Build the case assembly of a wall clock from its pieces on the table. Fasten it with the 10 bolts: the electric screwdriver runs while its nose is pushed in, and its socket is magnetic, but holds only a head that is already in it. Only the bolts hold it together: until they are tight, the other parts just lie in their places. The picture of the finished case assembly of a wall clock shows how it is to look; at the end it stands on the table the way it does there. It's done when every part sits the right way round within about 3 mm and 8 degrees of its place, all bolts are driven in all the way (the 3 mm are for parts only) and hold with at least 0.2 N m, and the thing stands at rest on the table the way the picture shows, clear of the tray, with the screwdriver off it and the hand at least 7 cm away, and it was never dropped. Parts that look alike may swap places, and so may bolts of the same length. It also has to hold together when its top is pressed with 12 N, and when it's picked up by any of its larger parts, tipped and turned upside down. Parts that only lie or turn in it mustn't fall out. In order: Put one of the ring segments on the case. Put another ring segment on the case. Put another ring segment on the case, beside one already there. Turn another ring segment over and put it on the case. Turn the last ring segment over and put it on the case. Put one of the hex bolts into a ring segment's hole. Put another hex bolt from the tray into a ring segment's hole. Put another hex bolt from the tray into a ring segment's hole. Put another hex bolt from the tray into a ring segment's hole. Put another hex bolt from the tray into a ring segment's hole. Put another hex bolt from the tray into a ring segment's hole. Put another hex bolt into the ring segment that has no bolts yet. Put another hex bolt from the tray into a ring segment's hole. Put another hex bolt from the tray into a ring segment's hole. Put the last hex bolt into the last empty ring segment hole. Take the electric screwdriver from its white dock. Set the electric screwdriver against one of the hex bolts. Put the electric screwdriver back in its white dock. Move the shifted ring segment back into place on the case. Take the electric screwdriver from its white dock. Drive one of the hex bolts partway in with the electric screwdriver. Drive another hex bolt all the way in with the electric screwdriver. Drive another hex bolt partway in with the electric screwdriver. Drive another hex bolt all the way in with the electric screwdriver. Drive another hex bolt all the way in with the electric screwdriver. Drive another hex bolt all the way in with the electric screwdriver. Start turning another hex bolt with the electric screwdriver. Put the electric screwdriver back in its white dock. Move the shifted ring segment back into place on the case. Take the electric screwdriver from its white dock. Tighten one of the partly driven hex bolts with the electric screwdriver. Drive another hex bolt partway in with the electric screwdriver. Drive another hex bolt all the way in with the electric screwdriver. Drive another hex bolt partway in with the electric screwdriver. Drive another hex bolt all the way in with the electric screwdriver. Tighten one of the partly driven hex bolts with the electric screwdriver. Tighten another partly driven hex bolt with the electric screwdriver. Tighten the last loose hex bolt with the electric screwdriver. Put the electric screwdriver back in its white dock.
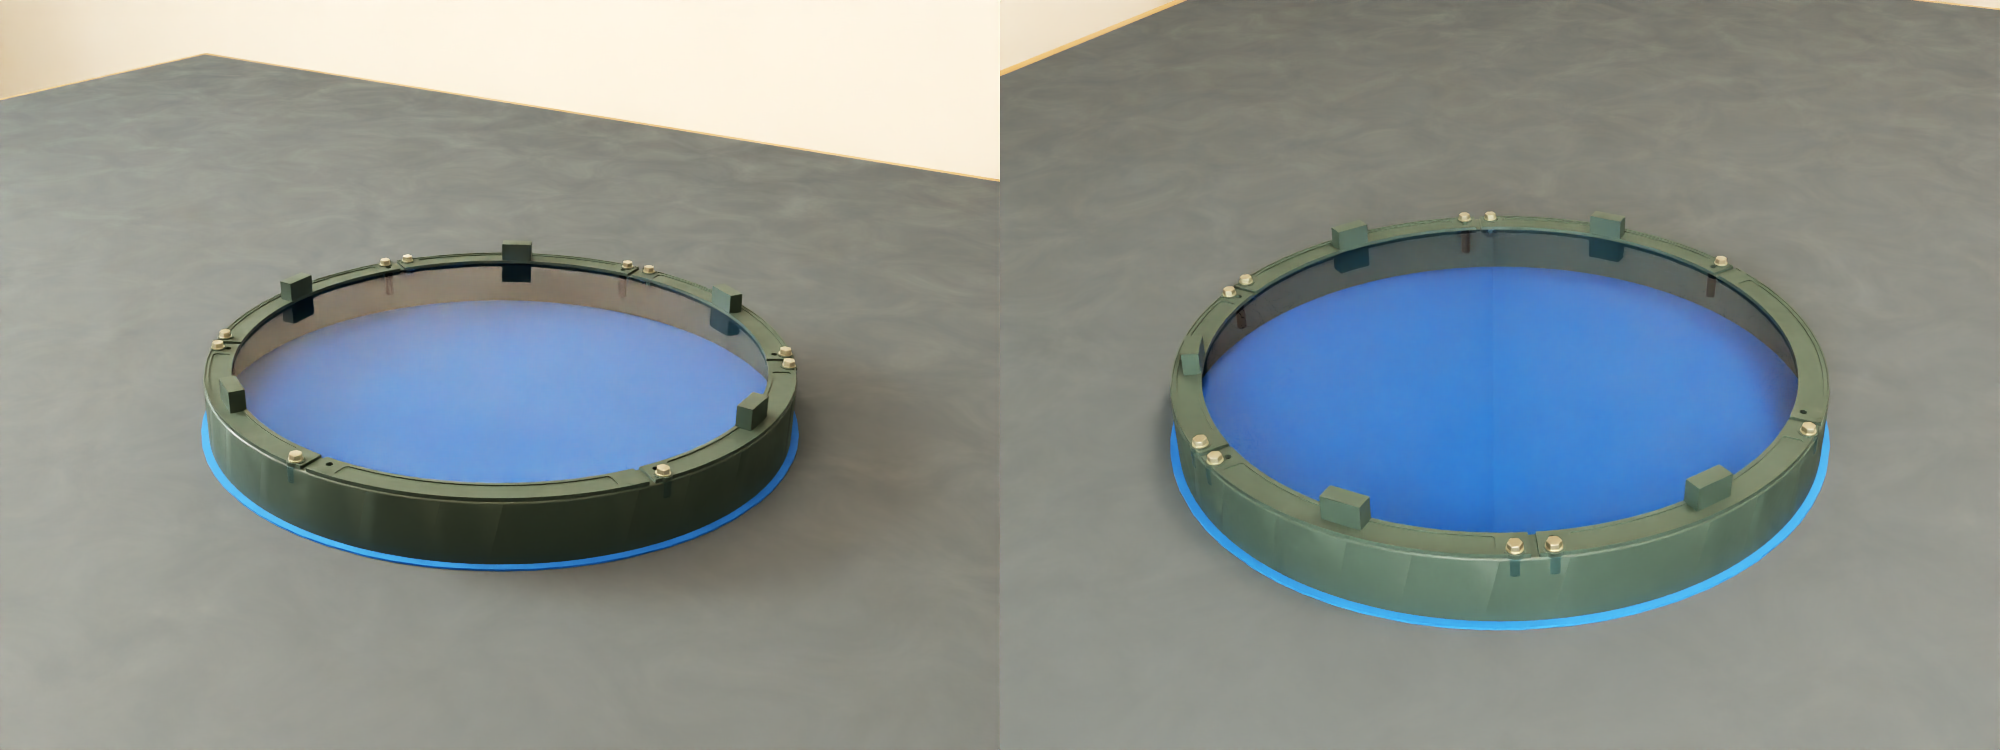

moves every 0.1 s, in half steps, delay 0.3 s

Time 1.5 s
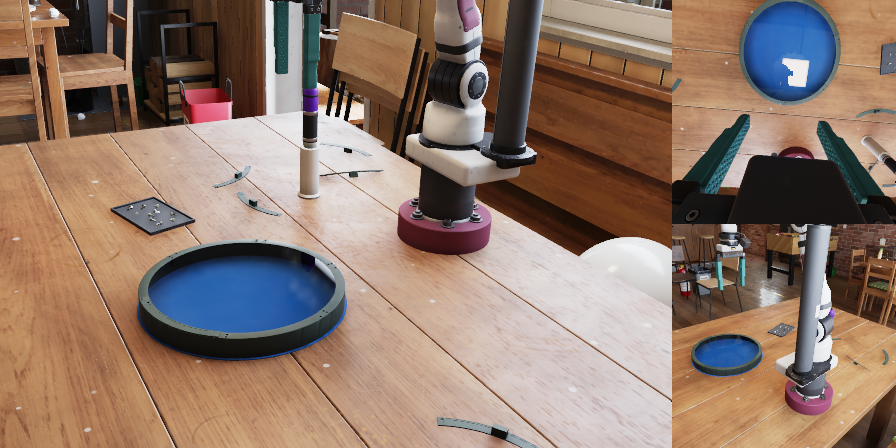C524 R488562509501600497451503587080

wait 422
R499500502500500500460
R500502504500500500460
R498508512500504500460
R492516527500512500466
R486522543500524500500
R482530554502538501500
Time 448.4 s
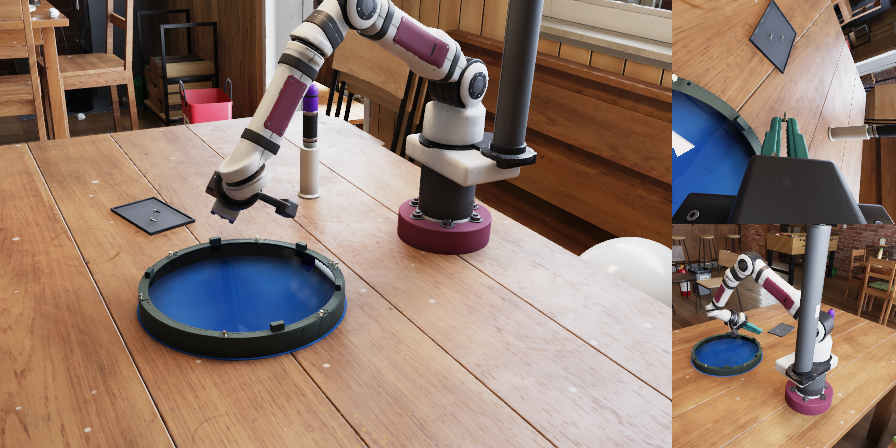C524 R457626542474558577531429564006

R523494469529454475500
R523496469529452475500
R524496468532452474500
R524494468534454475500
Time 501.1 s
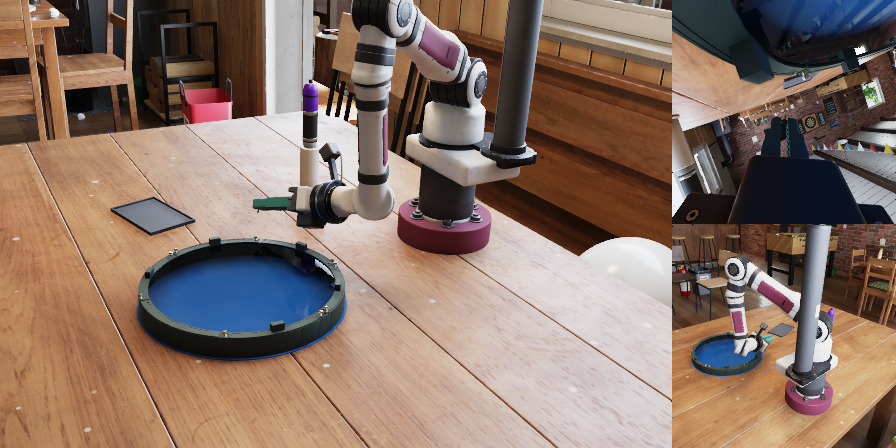C524 R469626553427531561432466435006

R520516488526474482500
R510518494517484486500
R504516497508492493500
R502512501504496497500
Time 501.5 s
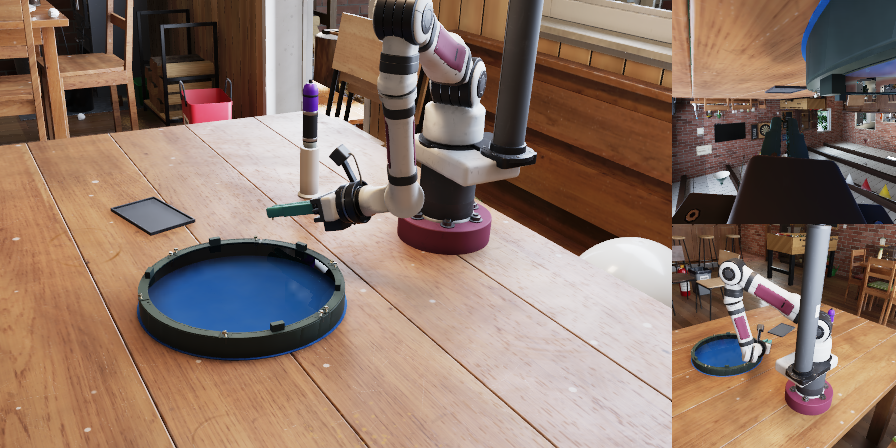C524 R475628549418532548449497414006

hold
hold
hold
hold
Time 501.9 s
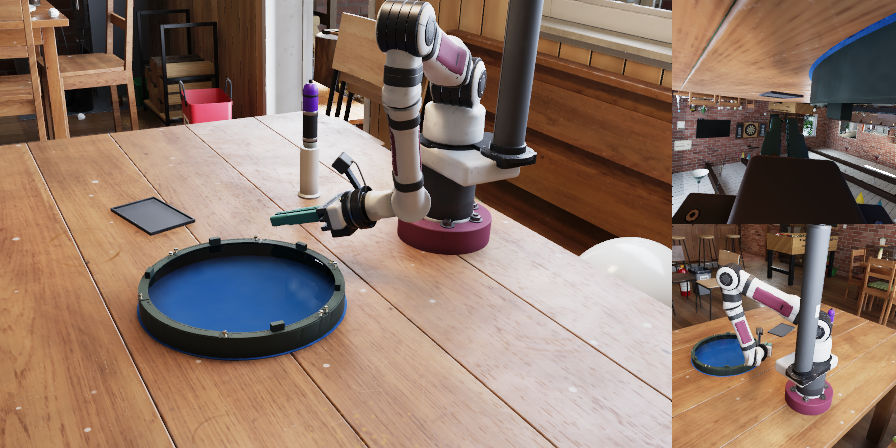C524 R476631549417533544454504411006

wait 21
R497500496
R494500490
R489502483
R486502476
R484504475
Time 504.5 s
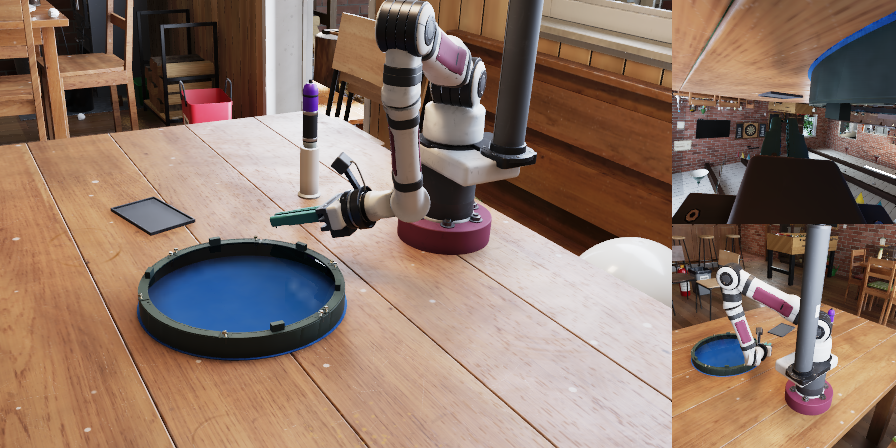C524 R475631548417533544454504411006

R486506479
R491506484
R496506491
R498508495
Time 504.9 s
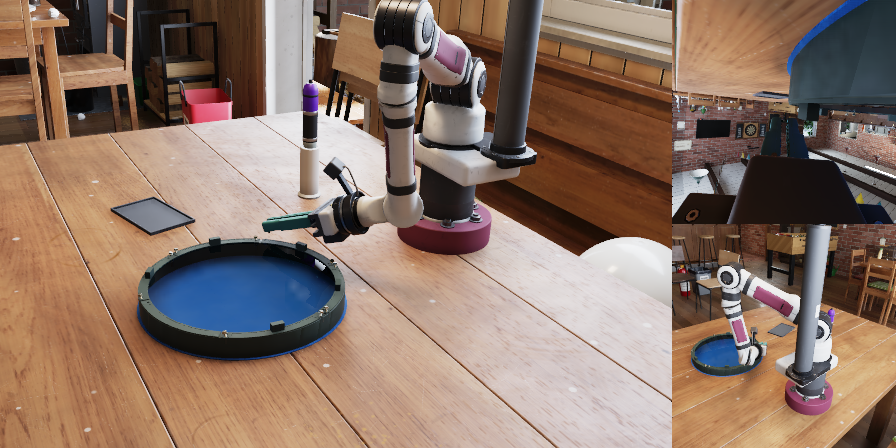C524 R472631543417533545454504411006

R498508499
R500506500
R502504501
hold
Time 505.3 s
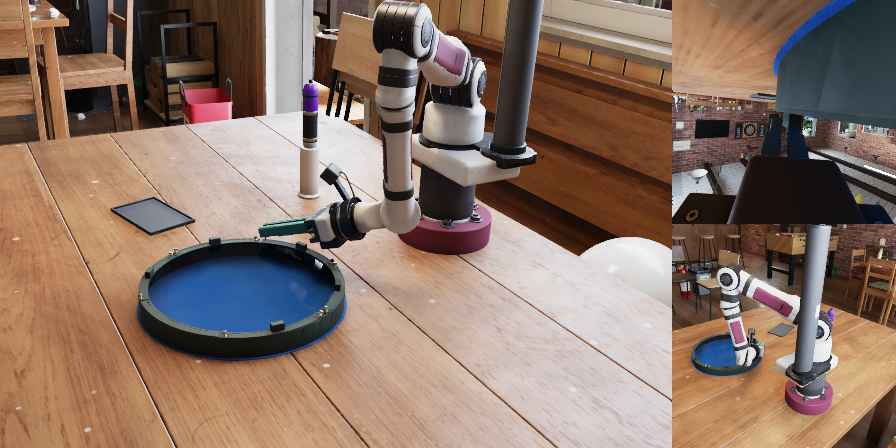C524 R471633542417533544454504411006

R500502500
R498502499
hold
hold
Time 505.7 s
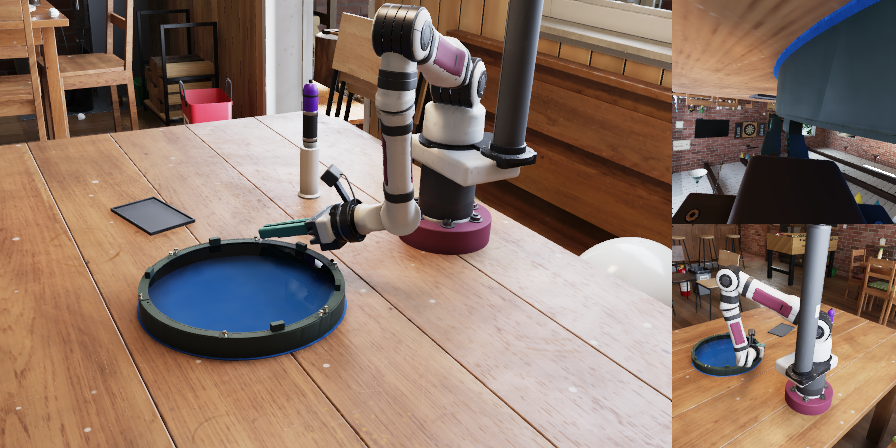C524 R471633542416532544454504411006

R501502498
hold
R502502501
hold
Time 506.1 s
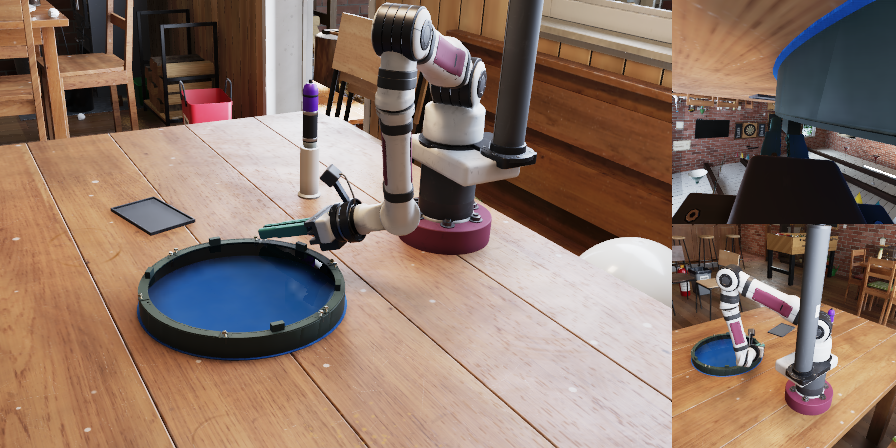C524 R471633542417533544454504411006

R497500501
R496502500
hold
hold
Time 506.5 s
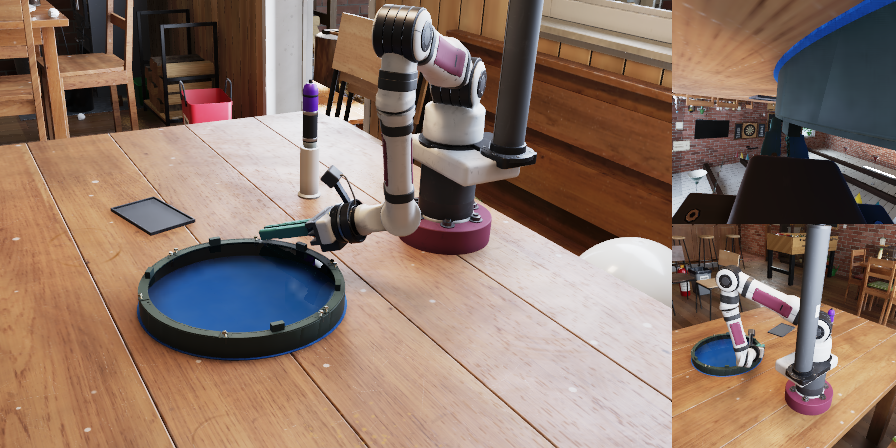C524 R471634542417533544454504411006

hold
hold
hold
hold
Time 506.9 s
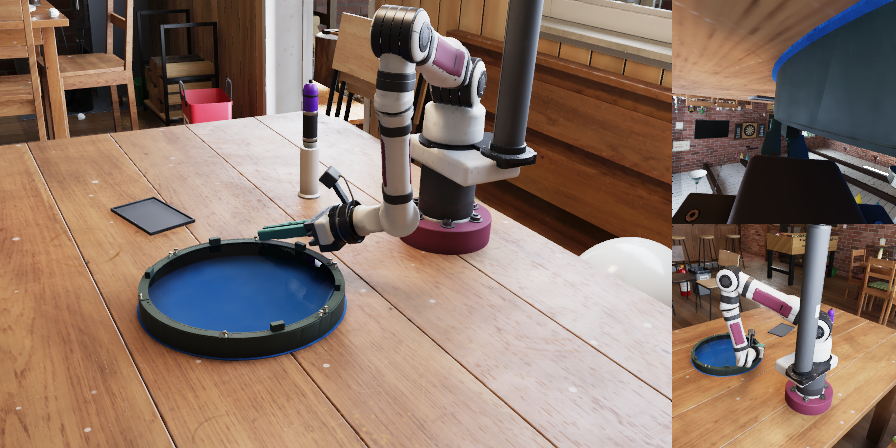C524 R471634542417533544454504411006

hold
hold
hold
hold
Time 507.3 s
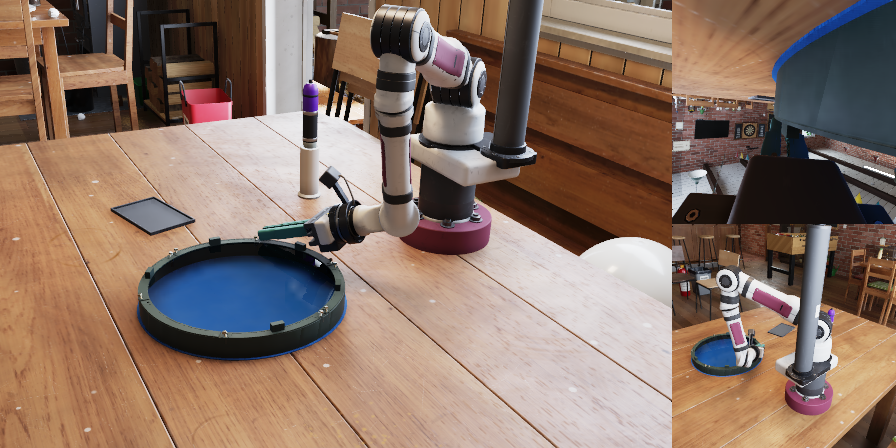C524 R471634542417533544454504411006

hold
hold
hold
hold
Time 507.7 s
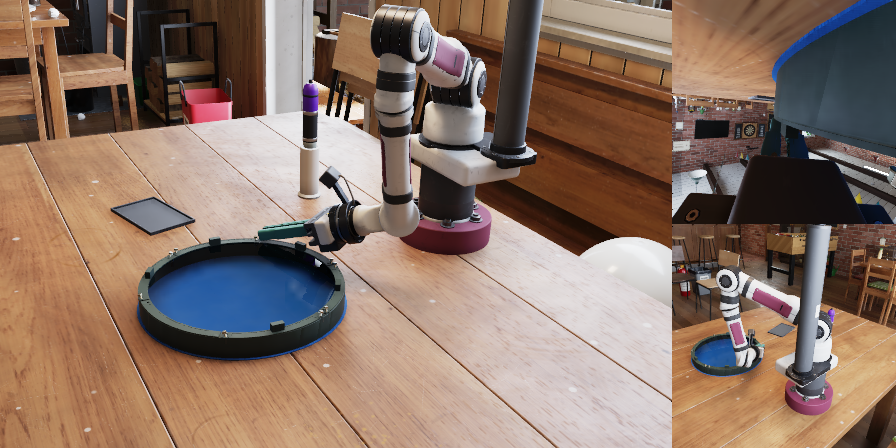C524 R471634542417533544454504411006

hold
hold
hold
hold
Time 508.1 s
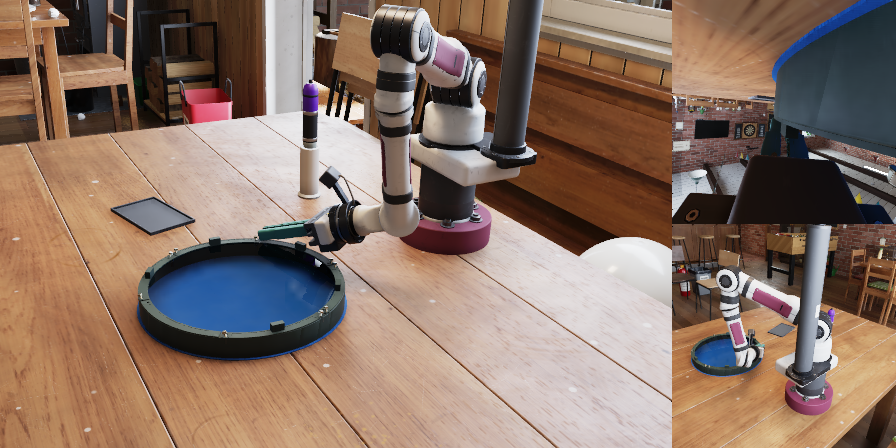C524 R471634542417533544454504411006

hold
hold
hold
hold
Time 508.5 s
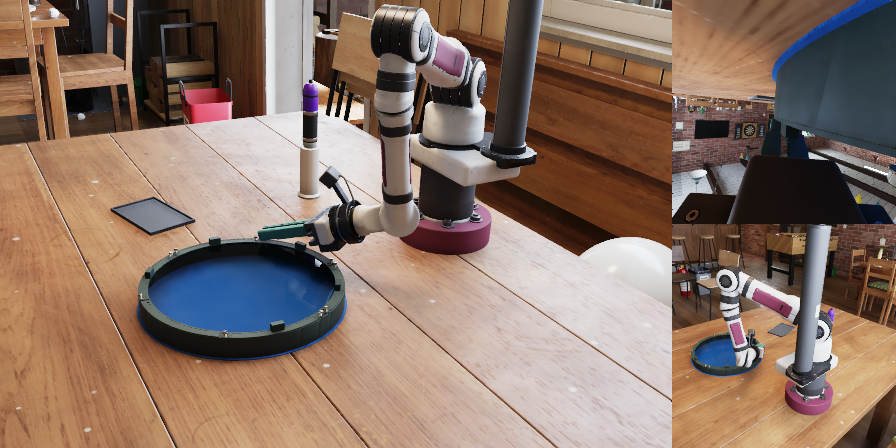C524 R471634542417533544454504411006

hold
hold
hold
hold
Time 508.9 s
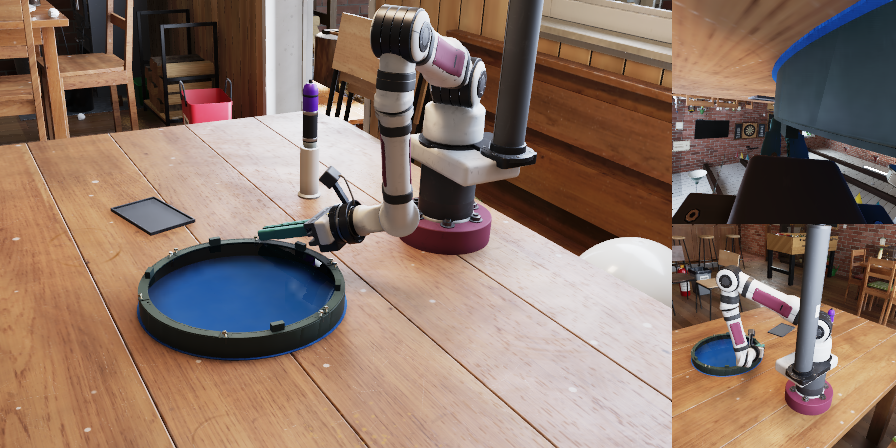C524 R471634542417533544454504411006

hold
hold
hold
hold
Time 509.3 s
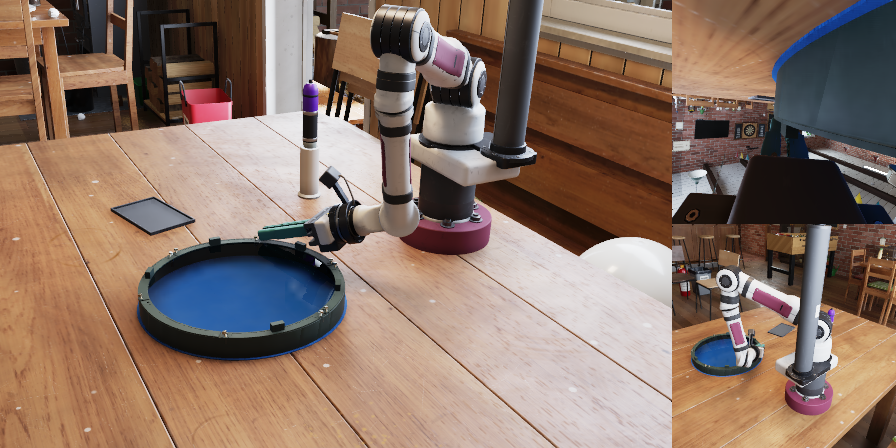C524 R471634542417533544454504411006

hold
hold
hold
hold
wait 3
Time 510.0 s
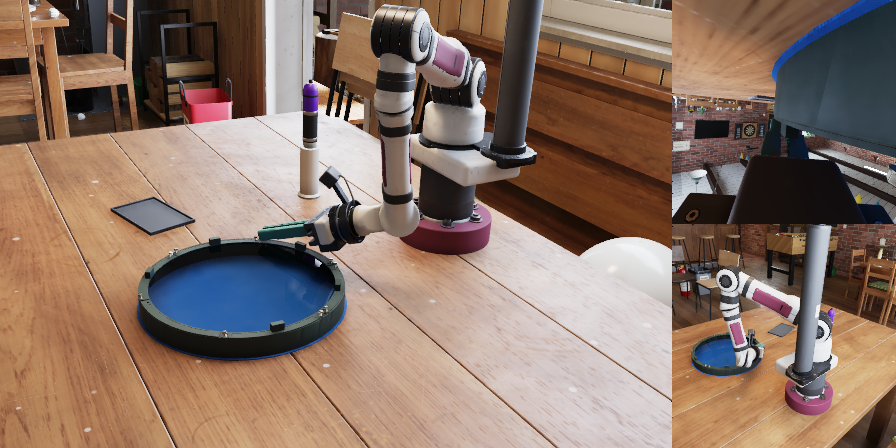C524 R471634542417533544454504411006

hold
hold
hold
hold
hold
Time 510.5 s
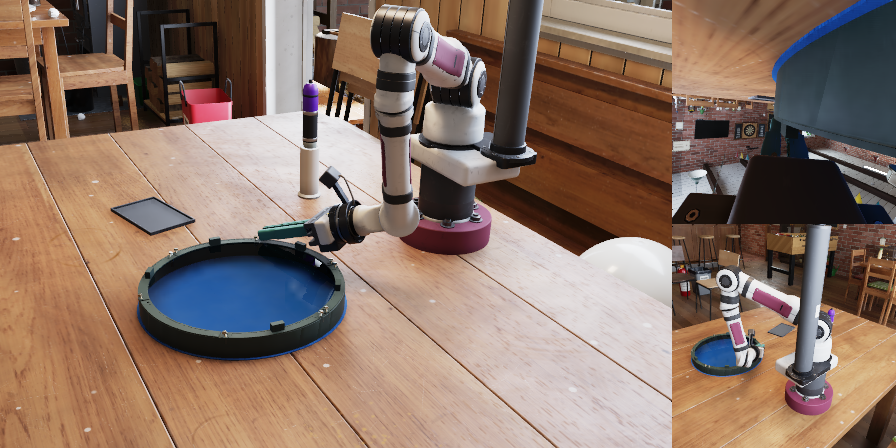C524 R471634542417533544454504411006

hold
hold
hold
hold
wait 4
